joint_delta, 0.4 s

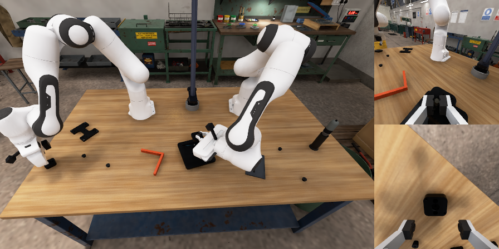R joints -52 30 5 121 -6 29 -170, 458 -778 64, 0 -1 -100, -79 -62 0, 65. L joints 0 37 24 113 57 87 41, 445 -4 174, -70 -70 -13, -71 70 10, 8. Camera 991 -105 770, -72 5 -69, 6 100 1

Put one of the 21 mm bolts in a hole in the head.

L502509498497498496496497
